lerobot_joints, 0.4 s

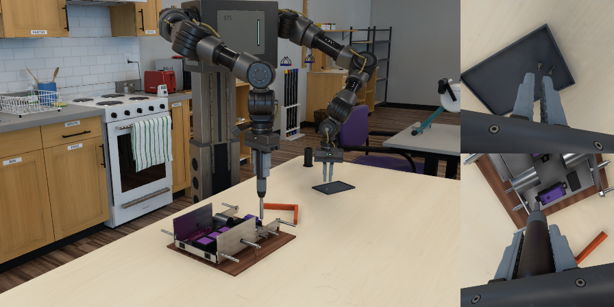R joints 82 19 -111 66 -65 3 43, 601 -222 211, 0 1 -100, -99 -10 0, 30. L joints 61 31 -116 93 -49 -26 -74, 389 240 48, 0 0 -100, -67 -75 0, 9. Torso joints 927. Base. Camera 1646 -928 602, -84 48 -26, 50 87 -2
{"right_j1.pos": 82.3, "right_j2.pos": 19.0, "right_j3.pos": -111.3, "right_j4.pos": 65.9, "right_j5.pos": -65.3, "right_j6.pos": 3.1, "right_j7.pos": 42.9, "right_grip.pos": 27, "left_j1.pos": 60.9, "left_j2.pos": 30.7, "left_j3.pos": -116.2, "left_j4.pos": 92.8, "left_j5.pos": -48.7, "left_j6.pos": -26.4, "left_j7.pos": -73.8, "left_grip.pos": 8, "t1.pos": 927.5, "forward.pos": 0.0, "left.pos": 0.0, "turn_left.pos": 0.0}

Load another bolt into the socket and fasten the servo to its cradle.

{"right_j1.pos": 81.7, "right_j2.pos": 18.7, "right_j3.pos": -111.5, "right_j4.pos": 65.1, "right_j5.pos": -64.8, "right_j6.pos": 2.9, "right_j7.pos": 42.5, "right_grip.pos": 0, "left_j1.pos": 60.1, "left_j2.pos": 30.3, "left_j3.pos": -116.4, "left_j4.pos": 91.3, "left_j5.pos": -47.7, "left_j6.pos": -26.3, "left_j7.pos": -74.8, "left_grip.pos": 9, "t1.pos": 927.6, "forward.pos": 0.0, "left.pos": 0.0, "turn_left.pos": 0.0}
